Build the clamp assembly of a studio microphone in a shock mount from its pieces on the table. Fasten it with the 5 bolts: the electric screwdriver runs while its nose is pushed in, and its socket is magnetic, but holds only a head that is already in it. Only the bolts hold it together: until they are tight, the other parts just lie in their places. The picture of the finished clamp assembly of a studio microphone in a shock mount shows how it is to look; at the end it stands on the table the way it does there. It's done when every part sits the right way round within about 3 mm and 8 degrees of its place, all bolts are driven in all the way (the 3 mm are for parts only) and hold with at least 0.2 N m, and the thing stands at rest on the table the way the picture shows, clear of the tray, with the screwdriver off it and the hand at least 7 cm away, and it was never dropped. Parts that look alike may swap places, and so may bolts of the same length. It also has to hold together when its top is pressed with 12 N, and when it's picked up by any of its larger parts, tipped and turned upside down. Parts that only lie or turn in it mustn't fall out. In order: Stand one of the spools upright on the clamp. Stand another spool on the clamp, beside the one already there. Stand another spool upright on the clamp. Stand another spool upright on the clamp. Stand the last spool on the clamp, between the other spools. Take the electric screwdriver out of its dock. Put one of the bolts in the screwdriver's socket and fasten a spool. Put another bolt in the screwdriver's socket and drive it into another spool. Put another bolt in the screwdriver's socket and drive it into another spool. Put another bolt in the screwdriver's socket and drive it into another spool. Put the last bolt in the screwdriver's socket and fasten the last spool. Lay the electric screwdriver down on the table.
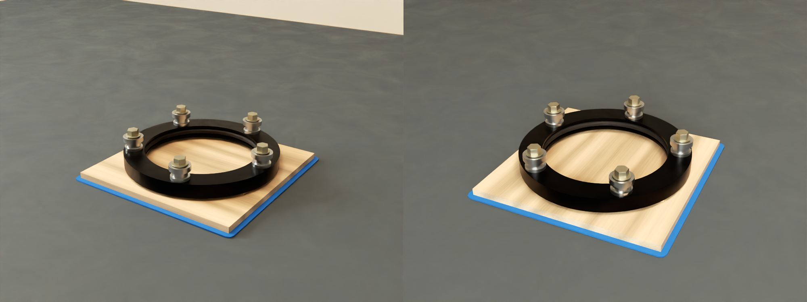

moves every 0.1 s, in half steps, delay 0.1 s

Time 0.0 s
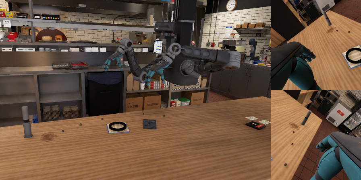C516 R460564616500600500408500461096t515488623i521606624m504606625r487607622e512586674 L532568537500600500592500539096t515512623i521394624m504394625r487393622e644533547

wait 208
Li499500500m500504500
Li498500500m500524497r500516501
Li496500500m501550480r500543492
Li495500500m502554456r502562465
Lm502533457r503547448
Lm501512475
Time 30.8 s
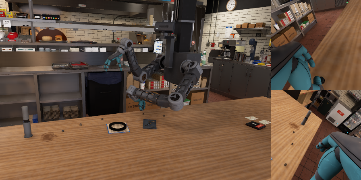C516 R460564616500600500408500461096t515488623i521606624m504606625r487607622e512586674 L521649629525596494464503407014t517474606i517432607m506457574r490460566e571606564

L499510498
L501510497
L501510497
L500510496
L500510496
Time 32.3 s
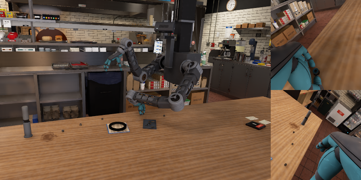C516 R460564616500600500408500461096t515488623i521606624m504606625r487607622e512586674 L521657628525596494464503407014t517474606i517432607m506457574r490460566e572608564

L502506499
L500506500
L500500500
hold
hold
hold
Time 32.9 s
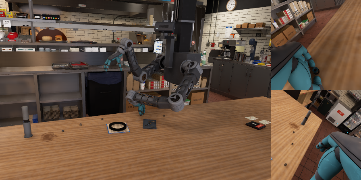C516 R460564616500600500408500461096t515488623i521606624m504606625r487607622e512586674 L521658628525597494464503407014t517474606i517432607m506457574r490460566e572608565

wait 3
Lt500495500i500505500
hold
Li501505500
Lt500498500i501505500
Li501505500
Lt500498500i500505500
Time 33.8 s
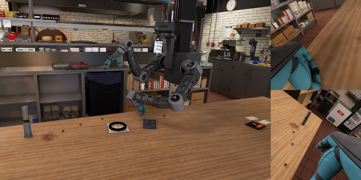C516 R460564616500600500408500461096t515488623i521606624m504606625r487607622e512586674 L521658628525597494464503407006t517469606i518439608m506457574r490460566e572608565

Lt500497500i500505500
Lt500499500i500501500
Lt500499499i500502498m500500499
L500502500t501497498i501504497m500500497r500500497
Lt501495497i501506497
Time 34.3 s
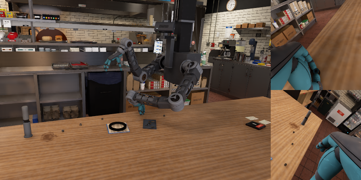C516 R460564616500600500408500461096t515488623i521606624m504606625r487607622e512586674 L521658628525597494464503407003t517468606i518442608m506457574r490460566e572608565

L500502500m500500497r500500497
Lt500494497i501507497m500500497r500500497
Lm500500497
Lm500500497r500500497
Lm500500497r500499497
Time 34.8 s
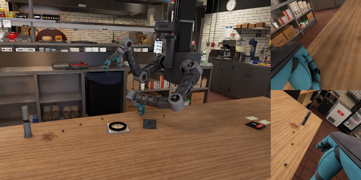C516 R460564616500600500408500461096t515488623i521606624m504606625r487607622e512586674 L520658627525597494464503407003t518467606i518441608m506457569r490460561e572608565

Lm500500497
Lm500500497r500499497
Lm500500497
Lm500499498r500499498e513532523
L500500500
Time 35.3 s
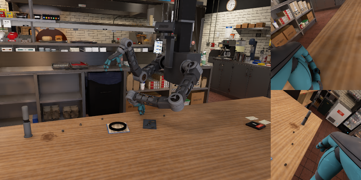C516 R460564616500600500408500461096t515488623i521606624m504606625r487607622e512586674 L520658627525597493464503407003t518467606i518441608m506456564r490458556e572608565

L503498501m500499499r500499499
L500492500501500506500
L499486498503500512500
L499484498507500519500
L500486500510500526500
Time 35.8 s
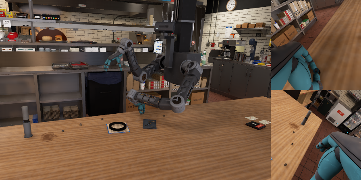C516 R460564616500600500408500461096t515488623i521606624m504606625r487607622e512586674 L520656628519598496463503407003t518467606i518442608m506455563r490457555e575612566

L502490499512500530500
L502494499513500531500
L502498499513500531500i502508496
L502498499513500531500
L504500498513500531500
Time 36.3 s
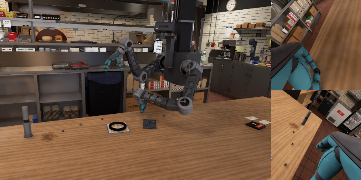C516 R460564616500600500408500461096t515488623i521606624m504606625r487607622e512586674 L519654628491599507463503407003t518467606i519442608m506455563r490457555e586612560

L504500498514500533500
L502500499514500533500
L502500499513500531500
L502500499511500532500
L504502500512500534500
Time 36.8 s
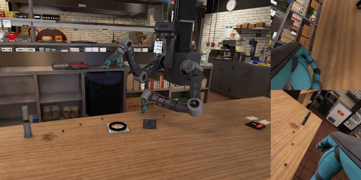C516 R460564616500600500408500461096t515488623i521606624m504606625r487607622e512586674 L519654628462590519462503408003t518467606i519442608m506455563r490457555e601612556

L504502500514500533500
L504502500513500531500
L504502498513502531500
L502504499514500533500
L502506499512500530500
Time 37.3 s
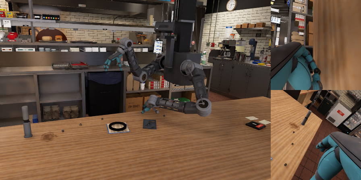C516 R460564616500600500408500461096t515488623i521606624m504606625r487607622e512586674 L519654628436571529460502408003t518467607i519442608m506455563r490457555e616611554

L504506498510500526500
L499504498509500522500
L500504500505500515500
hold
L500502500501500502500
